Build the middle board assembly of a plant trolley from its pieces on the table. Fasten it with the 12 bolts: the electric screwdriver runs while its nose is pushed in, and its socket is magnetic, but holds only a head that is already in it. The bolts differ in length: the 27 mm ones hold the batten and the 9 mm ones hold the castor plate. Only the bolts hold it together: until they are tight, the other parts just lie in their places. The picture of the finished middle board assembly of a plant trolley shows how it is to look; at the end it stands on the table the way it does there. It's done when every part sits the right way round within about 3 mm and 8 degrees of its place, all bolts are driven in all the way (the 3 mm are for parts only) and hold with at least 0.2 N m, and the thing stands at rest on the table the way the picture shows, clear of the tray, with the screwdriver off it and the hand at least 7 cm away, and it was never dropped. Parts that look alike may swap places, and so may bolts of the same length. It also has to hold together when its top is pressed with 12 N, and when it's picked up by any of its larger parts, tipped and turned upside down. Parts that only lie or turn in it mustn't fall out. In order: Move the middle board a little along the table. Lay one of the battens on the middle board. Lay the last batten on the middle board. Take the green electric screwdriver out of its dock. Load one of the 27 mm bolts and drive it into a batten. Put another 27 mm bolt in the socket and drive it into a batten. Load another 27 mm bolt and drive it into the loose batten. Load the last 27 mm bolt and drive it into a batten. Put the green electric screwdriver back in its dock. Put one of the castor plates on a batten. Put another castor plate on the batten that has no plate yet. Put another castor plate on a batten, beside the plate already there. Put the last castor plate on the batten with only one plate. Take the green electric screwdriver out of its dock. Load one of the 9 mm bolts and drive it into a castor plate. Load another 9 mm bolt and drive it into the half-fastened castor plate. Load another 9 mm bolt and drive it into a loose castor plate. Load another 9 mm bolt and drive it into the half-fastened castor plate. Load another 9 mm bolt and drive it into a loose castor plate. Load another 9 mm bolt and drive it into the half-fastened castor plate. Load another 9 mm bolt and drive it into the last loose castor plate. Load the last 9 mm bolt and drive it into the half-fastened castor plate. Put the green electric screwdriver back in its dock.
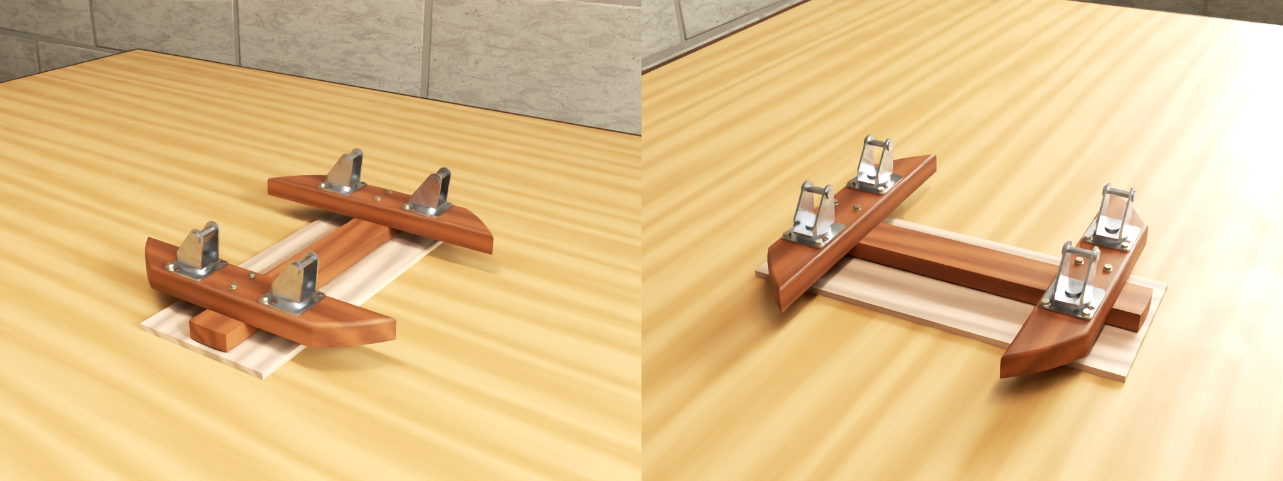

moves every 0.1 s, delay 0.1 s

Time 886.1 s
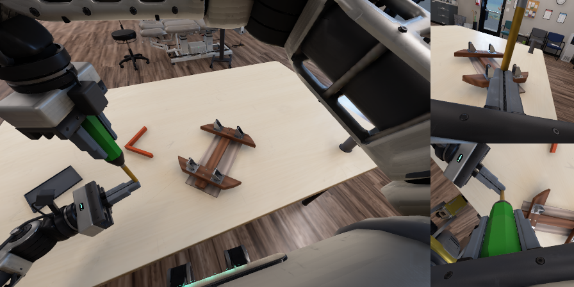C550 R449557293500600500500500600033e519506309 L449594294580500560560500420001e392575193 E485550

hold
hold
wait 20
L500500499500500500514
L500500499500500500511
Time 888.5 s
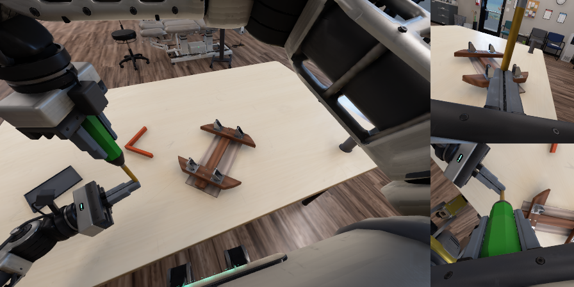C550 R449557293500600500500500600033e519506309 L449594294580500560560500420001e392575193 E485550

hold
hold
R503499502 L499500499
R508501505 L496500497
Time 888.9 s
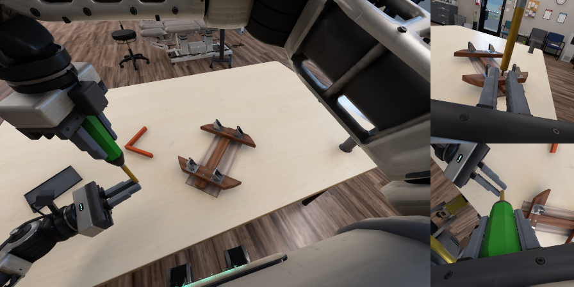C550 R449557294500600500500500600033e520506309 L449594293580500560560500420012e392575192 E485550

R516503510 L492497494499501501500
R524506516 L488492492498501502500
R532508522 L485482493497500504500
R538510526e540504514 L485472494496499506500
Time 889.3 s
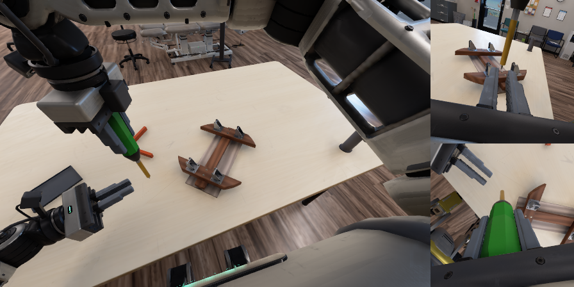C550 R457560299499600500500500600033e526507312 L445592291581503559559500419012e390571191 E485550

R540511526 L487465497495500507500
R539511525 L489460500494500508500
R535511522 L490457502494500509500e483455502
R528513518 L492457502493501509500e492472500
